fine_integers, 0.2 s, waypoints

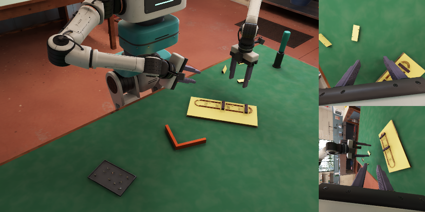R 398 -41 212, -1 86 -50, 0 -50 -86, 32. L 417 258 76, 0 0 -100, 99 -10 0, 80. Base. Camera 1064 -785 854, -59 50 -63, 63 77 1
39815,-4101,21182,-20975,-10,96,3243,41678,25791,7555,23292,21014,20,7971,0,0,0

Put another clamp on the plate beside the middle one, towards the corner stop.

39821,-4086,21265,-20932,-53,39,3243,37425,28624,7655,25983,17728,-10,7970,7,-1,2
